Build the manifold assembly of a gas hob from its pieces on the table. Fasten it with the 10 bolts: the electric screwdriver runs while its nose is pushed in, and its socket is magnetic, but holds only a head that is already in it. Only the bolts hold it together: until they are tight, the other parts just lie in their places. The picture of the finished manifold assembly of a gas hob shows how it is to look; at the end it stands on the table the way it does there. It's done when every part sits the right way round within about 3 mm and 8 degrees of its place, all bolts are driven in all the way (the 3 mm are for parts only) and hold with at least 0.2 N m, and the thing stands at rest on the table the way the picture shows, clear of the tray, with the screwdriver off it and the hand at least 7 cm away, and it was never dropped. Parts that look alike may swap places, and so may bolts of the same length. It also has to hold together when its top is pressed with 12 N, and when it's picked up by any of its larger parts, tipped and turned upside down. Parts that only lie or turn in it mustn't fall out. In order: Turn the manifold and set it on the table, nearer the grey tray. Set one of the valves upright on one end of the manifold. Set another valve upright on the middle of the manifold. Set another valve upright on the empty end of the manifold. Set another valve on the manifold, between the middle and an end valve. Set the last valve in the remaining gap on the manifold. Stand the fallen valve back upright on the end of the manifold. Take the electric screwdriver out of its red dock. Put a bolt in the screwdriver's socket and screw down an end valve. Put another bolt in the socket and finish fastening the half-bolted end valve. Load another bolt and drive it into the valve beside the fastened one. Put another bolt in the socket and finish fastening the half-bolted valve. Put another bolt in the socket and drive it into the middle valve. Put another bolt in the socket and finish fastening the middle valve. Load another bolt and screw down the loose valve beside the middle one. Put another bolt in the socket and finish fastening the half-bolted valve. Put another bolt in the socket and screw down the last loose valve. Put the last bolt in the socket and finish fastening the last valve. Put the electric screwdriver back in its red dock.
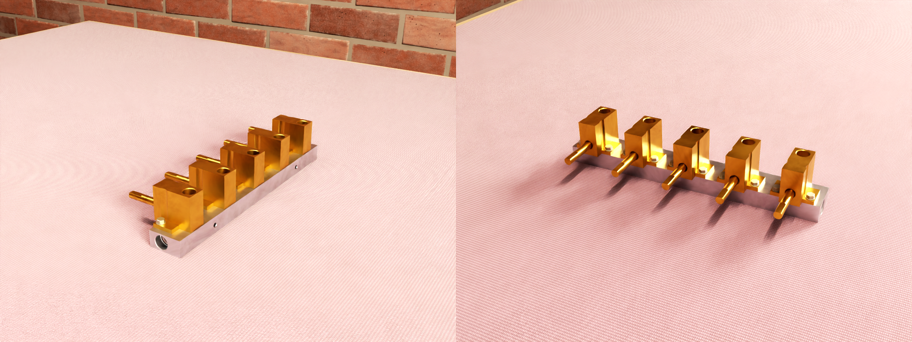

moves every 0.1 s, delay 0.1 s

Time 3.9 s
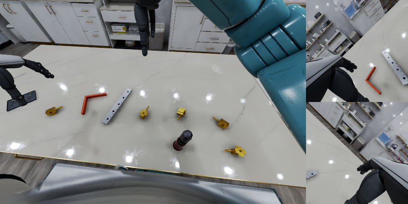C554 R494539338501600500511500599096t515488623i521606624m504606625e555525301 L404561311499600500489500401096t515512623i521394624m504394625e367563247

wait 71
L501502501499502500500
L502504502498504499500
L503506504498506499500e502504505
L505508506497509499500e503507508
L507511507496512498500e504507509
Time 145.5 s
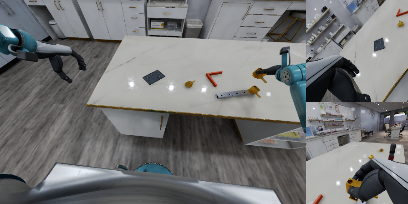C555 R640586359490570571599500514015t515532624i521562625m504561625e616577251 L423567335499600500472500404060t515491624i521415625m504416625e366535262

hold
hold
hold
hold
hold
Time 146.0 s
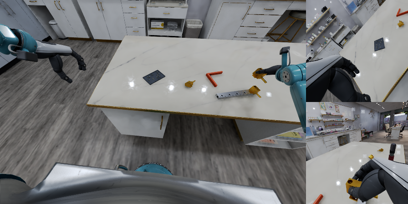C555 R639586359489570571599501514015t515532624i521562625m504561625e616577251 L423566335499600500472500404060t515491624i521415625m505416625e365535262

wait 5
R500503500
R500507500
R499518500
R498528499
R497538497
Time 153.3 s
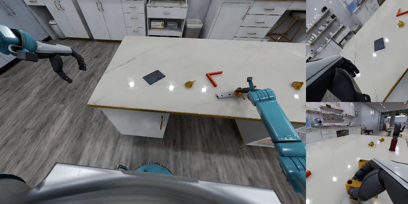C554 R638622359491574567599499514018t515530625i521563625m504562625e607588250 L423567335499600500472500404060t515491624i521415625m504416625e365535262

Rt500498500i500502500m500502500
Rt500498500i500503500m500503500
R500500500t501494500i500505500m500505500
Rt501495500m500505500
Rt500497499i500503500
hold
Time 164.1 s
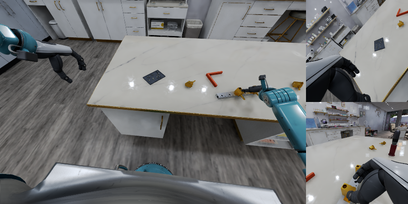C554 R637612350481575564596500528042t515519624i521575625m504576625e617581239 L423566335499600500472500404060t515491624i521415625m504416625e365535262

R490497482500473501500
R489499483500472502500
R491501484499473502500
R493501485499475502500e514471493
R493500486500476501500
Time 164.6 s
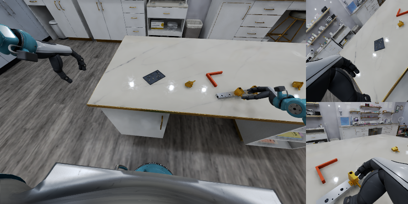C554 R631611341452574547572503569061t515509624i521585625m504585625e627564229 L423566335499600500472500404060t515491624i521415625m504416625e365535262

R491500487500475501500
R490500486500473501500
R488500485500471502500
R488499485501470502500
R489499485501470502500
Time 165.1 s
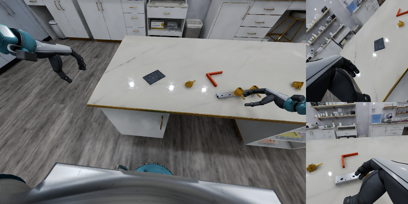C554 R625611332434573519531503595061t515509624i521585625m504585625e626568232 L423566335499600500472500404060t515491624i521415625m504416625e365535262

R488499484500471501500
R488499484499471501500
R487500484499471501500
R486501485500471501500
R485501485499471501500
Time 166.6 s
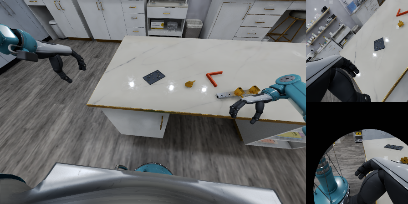C554 R605611303478569431405500531061t515509624i521585625m504585625e614562269 L423567335499600500472500404060t515491624i521415625m504416625e365535262

R487502486499478501500
R491501489499484501500e501494502
R494500492500490500500
R497499497500495500500
hold
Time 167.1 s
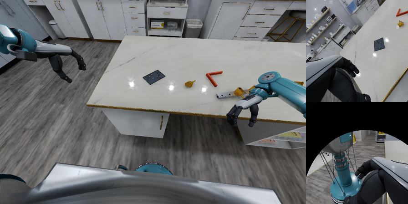C554 R601611298496569427400500505061t515509624i521585625m504585625e615558270 L423566335499600500472500404060t515491624i521415625m505416625e365535262

R500500500
hold
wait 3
B502498505
B506493516
B511487529
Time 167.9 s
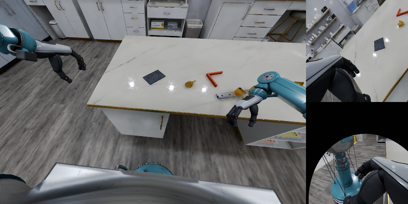C554 R601611298496568427400499505061t515509624i521585625m504585625e615559272 L423566335499600500472500404060t515491624i521415625m504416625e366535261

B515482540
B519478550
B523475559
B527472567
B529470572
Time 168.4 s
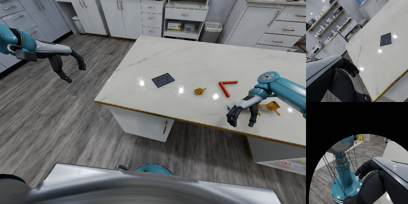C554 R601611298496568427400499504061t515509624i521585625m504585625e615559275 L423566335499600500472500404060t515491624i521415625m504416625e366535260

B530469575
B530468577
B530468576
B529470573
B527472568
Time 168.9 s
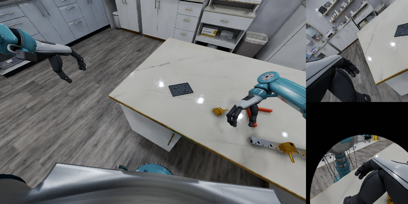C554 R601611298496568427400499504061t515509624i521585625m504585625e615559275 L423566335499600500472500404060t515491624i521415625m505416625e366535259

B524474562
B521477554
B517481544
B512486533
B507491521
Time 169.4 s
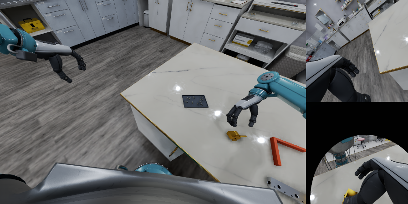C555 R601611298496568427400499504061t515509624i521585625m504585625e615559271 L423566335499600500472500404060t515491624i521415625m504416625e365535260

B503496509
hold
hold
hold
hold
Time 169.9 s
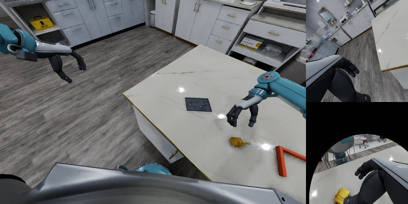C554 R601611298496568427400499504061t515509624i521585625m504585625e615559270 L423566335499600500472500404060t515491624i521415625m505416625e365535262

hold
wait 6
R501503499
R502507498
R502511497500501500500
R501513496
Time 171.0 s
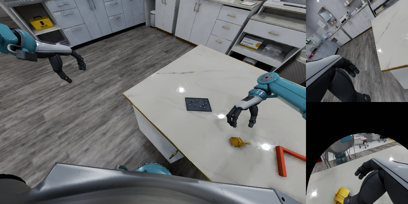C554 R602613297496568427400499505061t515509624i521585625m504585625e615560270 L423566335499600500472500404060t515491624i521415625m505416625e365535262

R501512496500501500500
R502510497
R502507499
hold
hold
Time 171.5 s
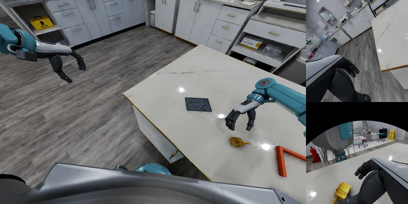C554 R602618296495568427400499506061t515509624i521585625m504585625e614562270 L423566335499600500472500404060t515491624i521415625m505416625e365535262

hold
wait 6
R499501498
R499504496500501500500
R499509491
R499514486499501500500
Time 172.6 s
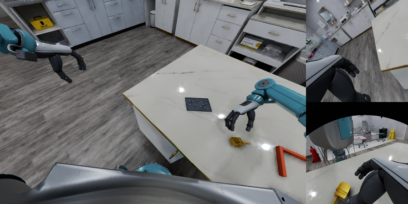C554 R602619295495568427400500507061t515509624i521585625m504585625e615562268 L423566335499600500472500404060t515491624i521415625m504416625e365535262

R498517484
R498517485
R498514488
R499511491
R500508494
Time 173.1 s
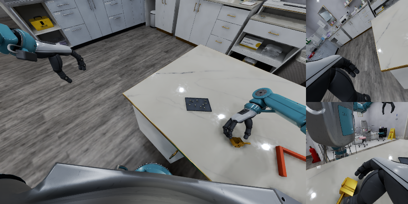C554 R601627287494568427400500507061t515509624i521585625m504585625e617565263 L423566335499600500472500404060t515491624i521415625m504416625e365535262

R500504496
R499502498
hold
hold
Rt500506500i500496500m501496500
Rt500507500i500495500m501495500
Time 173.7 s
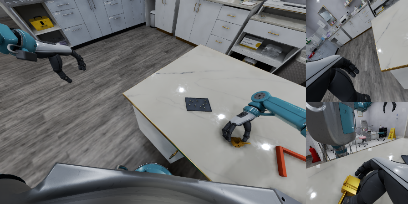C554 R601629286494568427400500507061t515509624i521585625m504585625e617566262 L423566335499600500472500404060t515491624i521415625m504416625e365535262

Ri500495500m500495500
Rt500505500i500495500m500495500
Rt500504500i500495500m500495500
Ri500495500m500495500
Rt500503500i500495500m500495500
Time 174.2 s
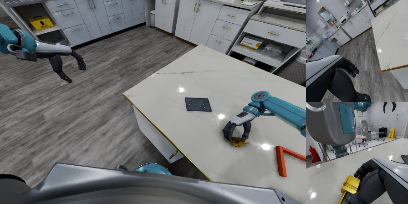C554 R601629286494568427400500507044t515517624i521576625m504577625e617566262 L423566335499600500472500404060t515491624i521415625m504416625e365535262

Rt500503500i500495500m500495500
Rt500499500i500495500m500495500
Rt500505499i500496499m500498499
Rt501515497i500492498m500496498
Rt502524495i500487497m500494498
Rt502524495
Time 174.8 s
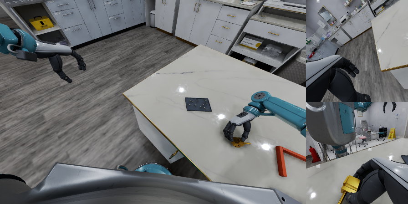C554 R601629286494568427400500507038t515520624i521572625m504573625e617566262 L423566335499600500472500404060t515491624i521415625m504416625e365535262

Rt502524495i500485497m500492498
R500500500i499484496
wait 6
Rt502523494
hold
hold
hold
R500497500
R500494500500501500500
R499488501501501500500
R499484502502501499500
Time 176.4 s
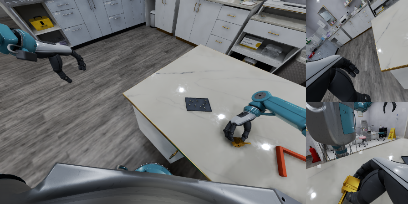C555 R601627286494568427400500508037t515520624i520572625m504573625e619564261 L423566335499600500472500404060t515491624i521415625m504416625e365535262

R498483506504503496500
R497485511507505493500
R495489516510506491500
R494493519512507490500e509485492
R493493520512508489500
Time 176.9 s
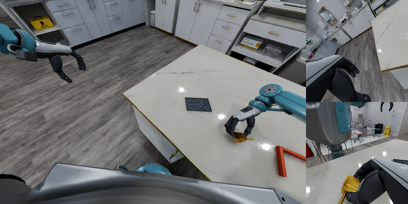C554 R599621291497577436402509515037t515520624i520572625m504573625e624558256 L423566335499600500472500404060t515491624i521415625m505416625e365535262

R493492520513508489500
R493493520513508488500
R493495520513508488500
R493495521513508489500
R493495521513508489500
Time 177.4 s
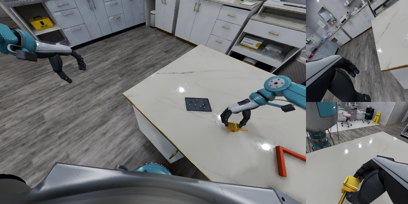C554 R596619303508589455409525533037t515520624i520572625m504573625e627552252 L423566335499600500472500404060t515491624i521415625m505416625e365535262

R493495520513508488500
R492495520513507488500
R492495520513507489500
R491496520513508489500
R491496519513508488500
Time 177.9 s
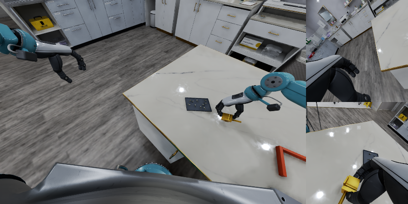C555 R593617315523594474422533552037t515520624i520572625m504573625e627551252 L423566335499600500472500404060t515491624i521415625m504416625e365535262

R491496520513507488500
R491497521513507488500
R491497521513508489500
R492496521513508489500
R492496520513508488500e493503515
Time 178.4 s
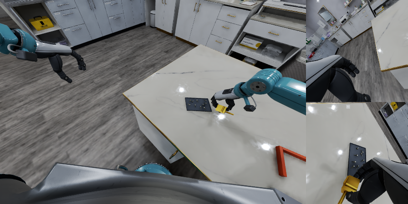C555 R589615326541591491438534571037t515520624i521572625m504573625e625552257 L423566335499600500472500404060t515491624i521415625m505416625e365535262

R492496520513507488500
R493497521513507488500
R493497520513508488500
R492498520513508488500
R492498520513508488500t501523494
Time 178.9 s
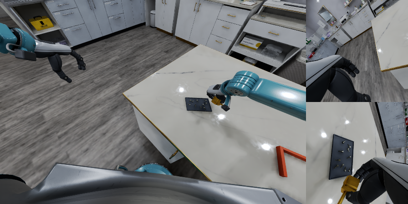C554 R587613338559580504456528586037t515520624i521572625m504572625e619556266 L423566334499600500472500404060t515491624i521415625m504416625e365535262

R492499520513507488500
R492498521513507488500
R492498522513508487500
R492498522513508487500
R493499521513507488500
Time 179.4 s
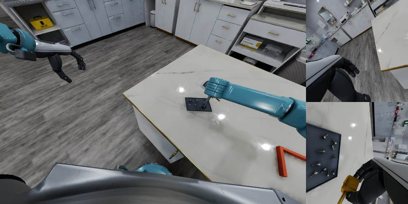C555 R583612349577563511474514596037t515520624i521572625m504572625e607563277 L423566334499600500472500404060t515491624i521415625m504416625e365535262

R494499518511506489500
R495498515509505491500
R495498511507504494500
R497498506504502496500t500523494
R498499502502501498500
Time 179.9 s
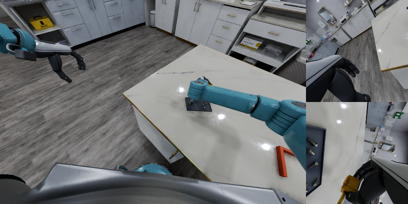C555 R581611357587548512485501599037t515520624i521572625m504572625e597567283 L423566334499600500472500404060t515491624i521415625m504416625e365535262

hold
hold
hold
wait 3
B498501495
B493503486
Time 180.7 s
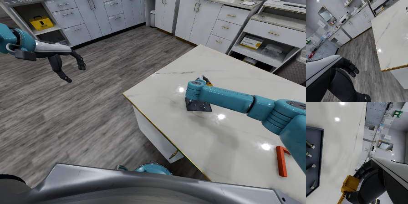C555 R581610358587547512486500599037t515520624i521572625m504573625e597567283 L423566334499600500472500404060t515491624i521415625m504416625e365535261

B487505473
B482507462
B477509451
B473511442
B470513435
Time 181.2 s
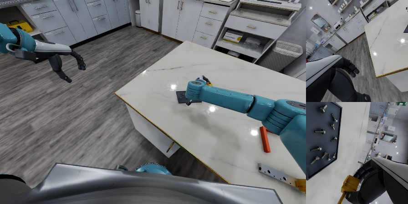C555 R581610358587547512486500599037t515520624i521572625m504573625e597567283 L423566334499600500472500404060t515491624i521415625m504416625e365535261

B468514429
B466515425
B465516423
B465516423
B466515425
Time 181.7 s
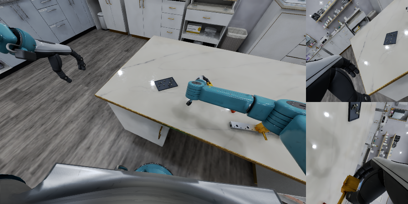C554 R581610358587547512486500599037t515520624i521572625m504573625e597567284 L423566334499600500472500404060t515491624i521415625m504416625e365535262

B467514429
Rt500523494 B470513435
B474511443
B478509452
B482507462
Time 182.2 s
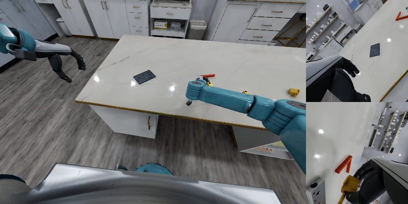C554 R581610358587547512486500599037t515520624i521572625m504573625e597567284 L423566334499600500472500404060t515491624i521415625m504416625e365535262

B487505473
B493503485
hold
hold
hold
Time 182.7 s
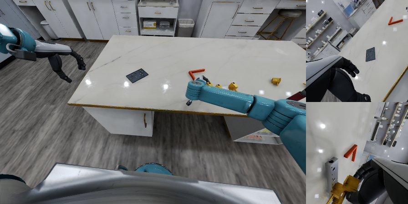C555 R581610358587547512486500599037t515520624i521572625m504573625e597567283 L423566334499600500472500404060t515491624i521415625m504416625e365535261

R500499500
hold
hold
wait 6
R498500502
R496502504
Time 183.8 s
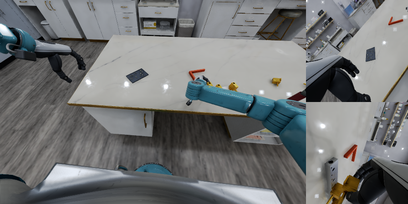C555 R581610358587547512486500599037t515520624i521572625m504573625e596567284 L423566334499600500472500404060t515491624i521415625m504416625e365535262

R494507505500499500500
R494512506
R495515505500499500500
R496516502
R498513500
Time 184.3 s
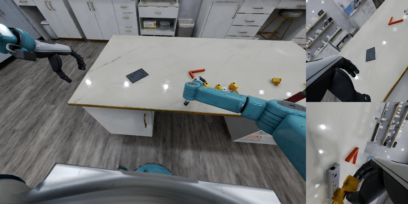C555 R578616361587547513485500599037t515520624i521572625m504573625e592570285 L423566334499600500472500404060t515491624i521415625m505416625e365535261

R499508500
hold
hold
hold
hold
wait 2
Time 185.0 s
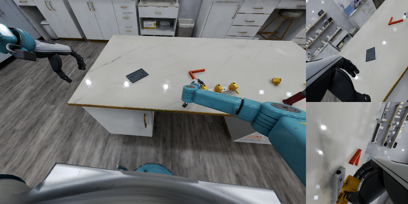C555 R578619361587547513485500599037t515520624i521572625m504573625e591571285 L423566334499600500472500404060t515491624i521415625m504416625e365535262

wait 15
R500500500
R499502500500500499500
R498504500500499498500
R498505500
R499505499
R499505500
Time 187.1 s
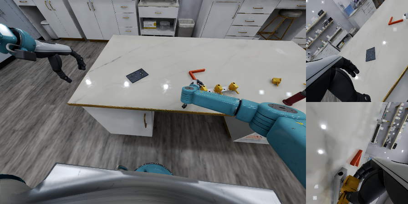C555 R578621361588546514484501599037t515520624i521572625m504573625e590572284 L423566334499600500472500404060t515491624i521415625m504416625e365535262

R500504501
R500503501
R499503500
hold
Rt502523494i500485496
